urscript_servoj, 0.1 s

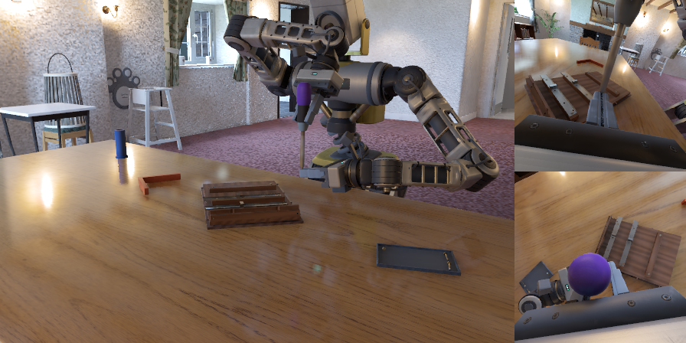R joints 119 -3 -94 96 89 -93 109, 401 80 1001, 51 -10 -85, -20 -98 0, 29. L joints 21 45 -29 103 124 -62 105, 401 91 865, 0 -99 -16, -100 0 0, 2. Torso joints 312. Base. Camera 1312 636 1151, -77 -59 -26, -61 79 0
servoj([2.0813, -0.0584, -1.6345, 1.6774, 1.5494, -1.6153, 1.9075]) # right
rq_move(188) # right
servoj([0.3706, 0.7876, -0.5036, 1.8033, 2.1665, -1.0896, 1.8357]) # left
rq_move(251) # left
set_torso([0.312])
set_base([0.000, 0.000, 0.0000])

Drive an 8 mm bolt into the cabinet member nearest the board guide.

servoj([2.0772, -0.0581, -1.6374, 1.6811, 1.5477, -1.6104, 1.9106]) # right
rq_move(255) # right
servoj([0.3731, 0.7894, -0.4989, 1.8092, 2.1742, -1.0883, 1.8397]) # left
rq_move(255) # left
